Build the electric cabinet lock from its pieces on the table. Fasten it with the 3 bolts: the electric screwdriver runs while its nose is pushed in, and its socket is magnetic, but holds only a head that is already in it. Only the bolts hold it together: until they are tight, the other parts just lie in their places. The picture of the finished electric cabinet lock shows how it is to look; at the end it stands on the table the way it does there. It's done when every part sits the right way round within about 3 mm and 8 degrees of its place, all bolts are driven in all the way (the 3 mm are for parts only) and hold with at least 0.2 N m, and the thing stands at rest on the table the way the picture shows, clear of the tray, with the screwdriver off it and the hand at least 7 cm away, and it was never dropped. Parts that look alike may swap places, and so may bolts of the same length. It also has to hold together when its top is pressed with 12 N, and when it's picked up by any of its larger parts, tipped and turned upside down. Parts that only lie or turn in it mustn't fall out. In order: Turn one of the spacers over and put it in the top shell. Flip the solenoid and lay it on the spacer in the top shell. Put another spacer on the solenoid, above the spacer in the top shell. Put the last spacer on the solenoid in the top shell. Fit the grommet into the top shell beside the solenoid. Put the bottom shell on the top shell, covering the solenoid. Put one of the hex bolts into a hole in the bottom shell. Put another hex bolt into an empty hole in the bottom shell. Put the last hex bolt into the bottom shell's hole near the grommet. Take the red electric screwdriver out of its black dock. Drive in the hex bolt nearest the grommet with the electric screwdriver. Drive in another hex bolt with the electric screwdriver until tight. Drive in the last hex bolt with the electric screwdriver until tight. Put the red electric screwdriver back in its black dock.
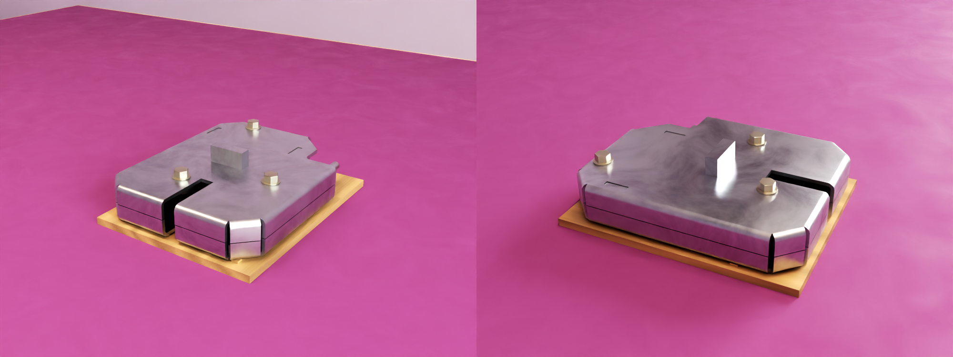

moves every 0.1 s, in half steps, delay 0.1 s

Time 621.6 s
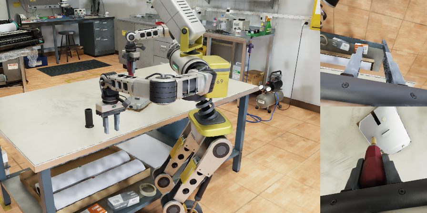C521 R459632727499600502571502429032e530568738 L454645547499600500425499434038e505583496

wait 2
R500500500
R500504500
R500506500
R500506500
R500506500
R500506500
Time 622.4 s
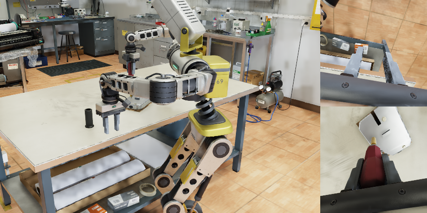C521 R459633727499600502571502429032e530569738 L454645547499600500425499434038e505583496

R501508502
R503508501
R503508501
R503508501
R503508501
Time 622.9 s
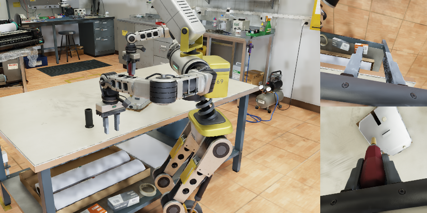C521 R459634727498600502571503429032e530568738 L454645547499600500425499434038e505583496

R506510501
hold
hold
R503510501
hold
hold
R503512501
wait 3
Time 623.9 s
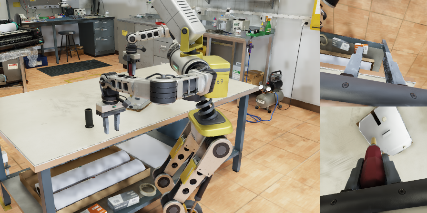C521 R459634727497600502570503429032e531568737 L454645547499600500425499434038e505583496

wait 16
R503514501
hold
R503512501
hold
hold
hold
hold
hold
hold
hold
R503514501
hold
R503512501
hold
hold
hold
hold
hold
Re493486497
hold
hold
